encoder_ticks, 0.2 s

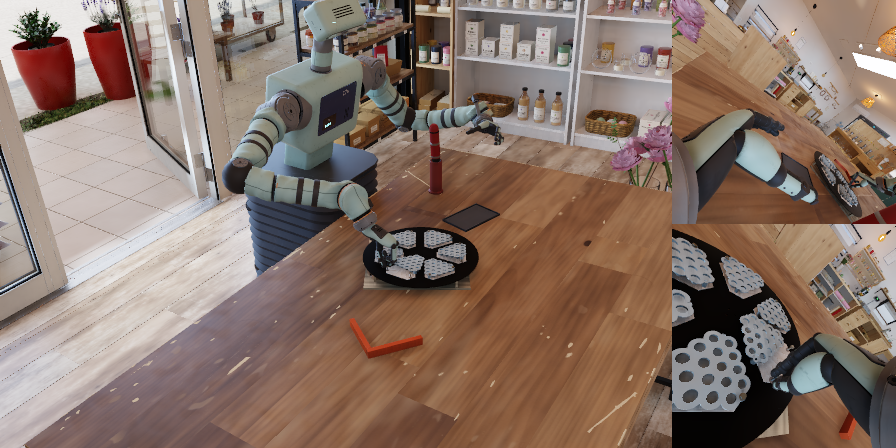R joints 39 80 -41 108 66 -59 64, 533 -364 47, 1 0 -100, 100 0 1, 0, tips 8 33 105, 18 42 106, 6 37 62. L joints 9 40 16 101 134 -69 43, 475 296 155, 0 -100 -3, -100 0 10, 81, tips 13 10 103, 18 -88 105, 4 -90 106. Torso joints 185. Base. Camera 1387 -1623 1007, -55 68 -48, 80 60 -7
2494,2955,1583,3272,2802,1381,2773,0,8,33,105,18,42,106,6,37,62,2145,2500,2233,3193,3577,1261,2541,81,13,10,103,18,-88,105,4,-90,106,185,0,0,2048

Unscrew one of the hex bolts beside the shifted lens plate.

2494,2955,1582,3271,2801,1381,2772,0,3,31,104,23,47,106,6,37,62,2145,2499,2234,3195,3576,1263,2541,81,13,10,103,18,-89,104,4,-90,106,185,0,0,2048
